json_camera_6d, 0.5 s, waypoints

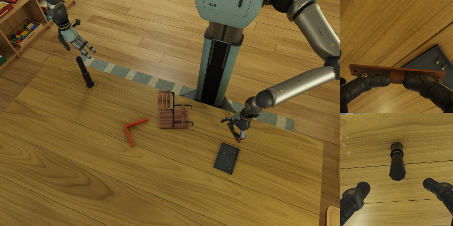R -492 -326 1230, 0 53 85, 93 31 -20, 70, tips 0 -45 144, 23 103 129, 0 43 145, -23 102 129. L 323 98 1200, -16 56 81, 35 80 -49, 13, tips 0 17 129, 23 -78 145, 0 -14 129, -23 -78 145. Base. Camera 1143, 0 -53 -85
{"right": {"position": [-0.492, -0.326, 1.230], "rotation": [0.371, -0.787, 0.493, 0.929, 0.313, -0.200], "gripper": 0.070, "thumb": [0.000, -0.045, 0.144], "index": [0.023, 0.103, 0.129], "middle": [0.000, 0.043, 0.145], "ring": [-0.023, 0.102, 0.129]}, "left": {"position": [0.323, 0.098, 1.200], "rotation": [0.925, -0.206, 0.318, 0.346, 0.803, -0.486], "gripper": 0.013, "thumb": [0.000, 0.017, 0.129], "index": [0.023, -0.078, 0.145], "middle": [0.000, -0.014, 0.129], "ring": [-0.023, -0.078, 0.145]}, "base": [0.000, 0.000, 0.000]}

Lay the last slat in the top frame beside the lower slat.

{"right": {"position": [-0.492, -0.326, 1.230], "rotation": [0.371, -0.787, 0.492, 0.929, 0.312, -0.200], "gripper": 0.069, "thumb": [0.000, -0.044, 0.143], "index": [0.023, 0.103, 0.129], "middle": [0.000, 0.043, 0.145], "ring": [-0.023, 0.102, 0.129]}, "left": {"position": [0.156, 0.001, 1.229], "rotation": [0.983, 0.025, 0.180, 0.073, 0.852, -0.519], "gripper": 0.000, "thumb": [0.000, 0.014, 0.127], "index": [0.023, -0.078, 0.145], "middle": [0.000, -0.007, 0.126], "ring": [-0.023, -0.077, 0.145]}, "base": [0.000, 0.000, 0.000]}
